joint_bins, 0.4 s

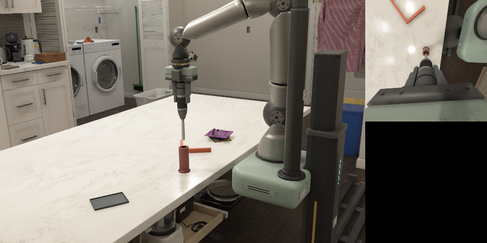R joints -12 -5 15 118 1 67 108, 353 164 286, 0 0 -100, -99 -13 0, 37. Torso joints 443. Base. Camera -463 1301 604, 56 -78 -28, -82 -58 -3

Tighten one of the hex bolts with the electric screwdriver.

128 127 128 126 128 131 128 63 128 128 128 128
